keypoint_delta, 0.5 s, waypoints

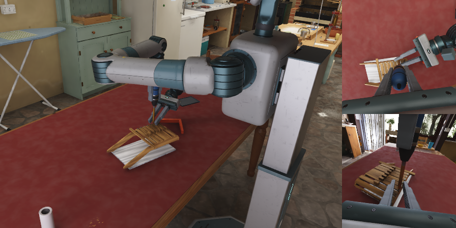R -43 733 1326, -45 41 -79, -87 0 49, 27. L -42 603 1330, -1 100 0, 77 0 64, 36. Camera 1594, 3 46 89, 100 -6 0

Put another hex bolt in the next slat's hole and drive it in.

R500500500 L500499500473500478528500523
